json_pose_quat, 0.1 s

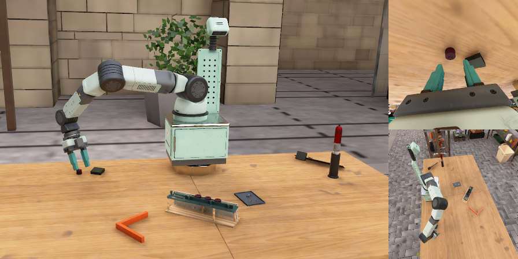R 15 -508 43, 34 26 -90, -60 80 0, 47. Camera 1820 -398 693, -94 20 -26, 20 98 3
{"arm": {"position": [0.015, -0.508, 0.043], "rotation": [0.207, -0.311, 0.925, 0.071], "gripper": 0.047}}

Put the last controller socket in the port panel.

{"arm": {"position": [0.014, -0.512, 0.043], "rotation": [0.142, -0.277, 0.949, 0.044], "gripper": 0.042}}
